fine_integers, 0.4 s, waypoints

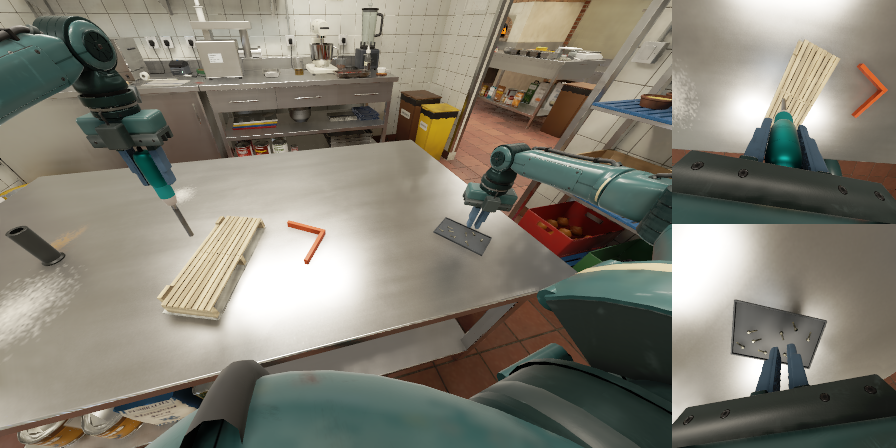R 427 -591 60, 0 0 -100, -61 -79 0, 11. L 607 165 273, 0 0 -100, -27 -96 0, 35. Base. Head -21 42. Camera 108 -30 506, 69 -26 -67, -35 -93 0
42740,-59102,6030,29716,-10109,-27,1055,60658,16511,27294,-31128,4232,43,3461,0,0,0,-3626,7328

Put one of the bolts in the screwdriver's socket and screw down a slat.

42833,-59039,2037,29820,-9780,-27,1055,60604,16499,27398,-31127,4234,41,0,1,12,0,-3621,7328
